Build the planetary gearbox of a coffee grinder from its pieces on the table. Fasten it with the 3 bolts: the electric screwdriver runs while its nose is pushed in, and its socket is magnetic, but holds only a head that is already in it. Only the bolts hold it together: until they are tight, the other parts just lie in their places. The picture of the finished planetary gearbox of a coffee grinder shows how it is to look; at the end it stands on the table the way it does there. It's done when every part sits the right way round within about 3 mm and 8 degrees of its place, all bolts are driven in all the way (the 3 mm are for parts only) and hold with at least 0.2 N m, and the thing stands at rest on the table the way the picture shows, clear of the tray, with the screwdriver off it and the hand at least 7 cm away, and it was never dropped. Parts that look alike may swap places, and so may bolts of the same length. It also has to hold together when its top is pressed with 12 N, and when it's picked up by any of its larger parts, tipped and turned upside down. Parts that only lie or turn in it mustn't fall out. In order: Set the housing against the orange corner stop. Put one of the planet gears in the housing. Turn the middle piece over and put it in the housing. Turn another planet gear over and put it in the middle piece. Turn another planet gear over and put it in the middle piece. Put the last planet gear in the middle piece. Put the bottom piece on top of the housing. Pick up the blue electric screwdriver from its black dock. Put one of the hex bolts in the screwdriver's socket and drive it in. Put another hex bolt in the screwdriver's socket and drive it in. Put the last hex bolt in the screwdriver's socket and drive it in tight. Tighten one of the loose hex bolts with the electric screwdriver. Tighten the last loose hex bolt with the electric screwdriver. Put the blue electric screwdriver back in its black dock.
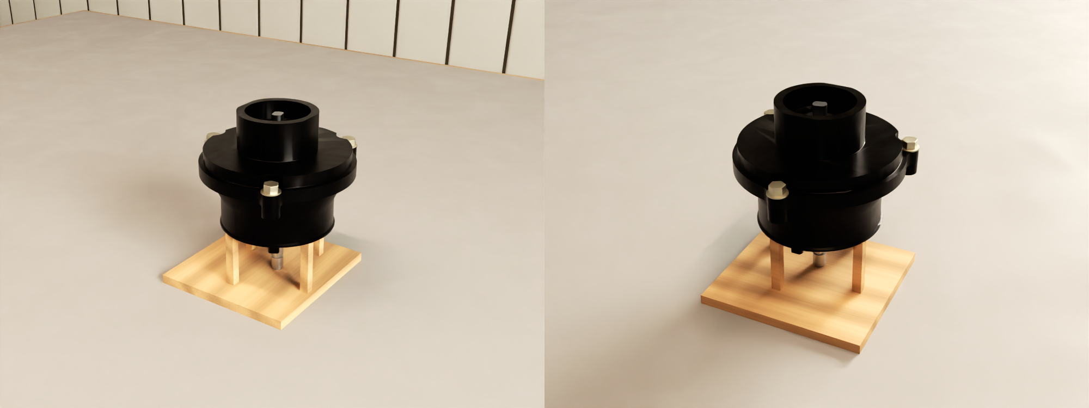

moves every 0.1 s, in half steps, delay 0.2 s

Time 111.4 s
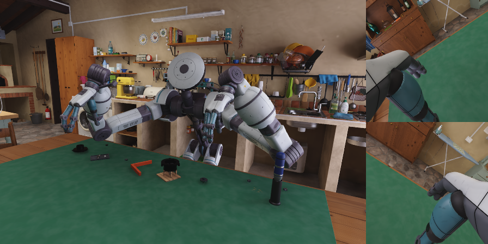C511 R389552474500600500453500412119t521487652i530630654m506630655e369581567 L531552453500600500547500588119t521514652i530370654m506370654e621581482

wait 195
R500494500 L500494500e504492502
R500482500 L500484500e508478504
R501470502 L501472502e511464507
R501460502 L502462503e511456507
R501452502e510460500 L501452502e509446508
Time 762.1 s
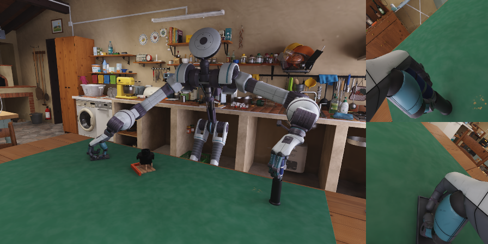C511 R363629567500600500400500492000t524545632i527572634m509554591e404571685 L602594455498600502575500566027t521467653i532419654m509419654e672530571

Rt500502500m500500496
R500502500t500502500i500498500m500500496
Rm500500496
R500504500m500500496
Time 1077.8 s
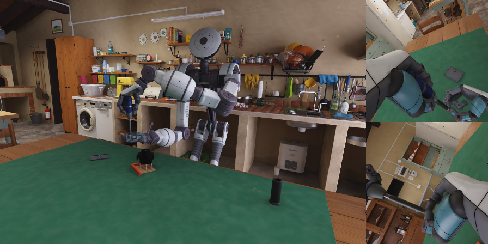C511 R423586544511480403401503489000t524550633i527568635m509556579e497618697 L422547545496600502600504495026t521467653i534421654m509419654e557532543

hold
hold
hold
hold
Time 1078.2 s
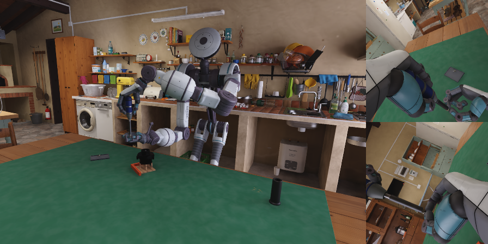C511 R423586544511480403401503489000t524550633i527568635m509556579e497618697 L422547545496600502600504495027t521467653i533420654m509419654e556532543

hold
Lt502472491
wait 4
L501498502
L501500502
hold
L500500500
Rt501503499 L500496500
hold
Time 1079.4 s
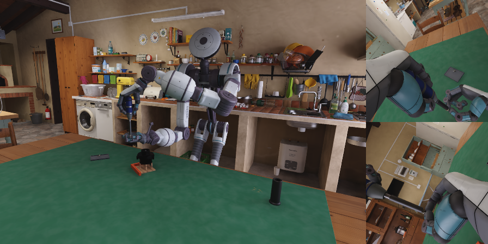C511 R423586544511480403401503489000t524550633i527568635m509556579e497618697 L422547545496600502600504495027t521467653i533420654m509419654e557532543

hold
hold
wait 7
L501500502500488500500
L501502502500474500500
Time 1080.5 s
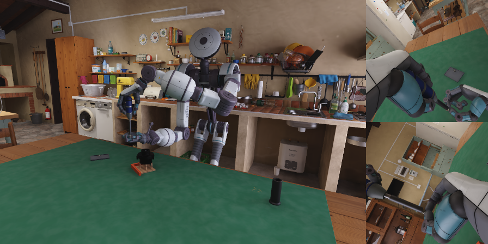C511 R423586544511480403401503489000t524550633i527568635m509556579e497618697 L422547545496600502600504495027t521467653i533420654m509419654e556532543

L501502502500464500500
L500500503500462500500
L498500501500462500500
L498500501498462501500
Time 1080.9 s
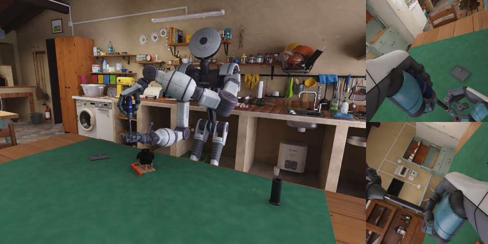C511 R423586544511480403401503489000t524550633i527568635m509556579e497618697 L422547545496600501599504511027t521467653i533420654m509419654e557533543

L502500499498462501500
L500500497499464498500
L500500500499464498500
L501500502500462500500e485496504
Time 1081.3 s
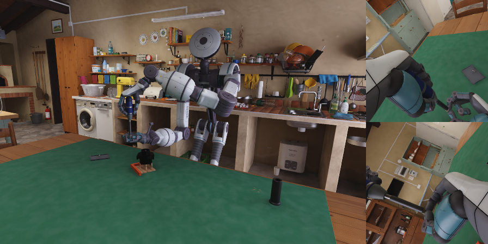C511 R423586544511480403401503489000t524550633i527568635m509556579e497618697 L422548545495600500592504539027t521467653i533420654m509419654e557533544

L502502503500462500500
L500500503499464498500
L497502502499464498500
L496500498499462498500
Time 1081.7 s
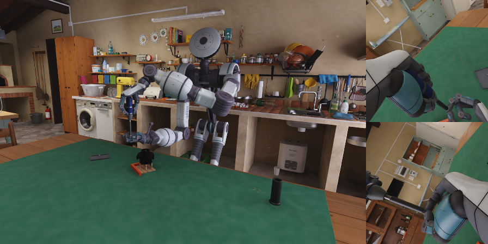C511 R423586544511480403401503489000t524550633i527568635m509556579e497618697 L422548544496600500576504565026t521466653i533420654m509419654e553533544

L499500498499462498500
L501500502499464498500e472494509
Rt501504499 L504500505497474500500
L502500503497488500500
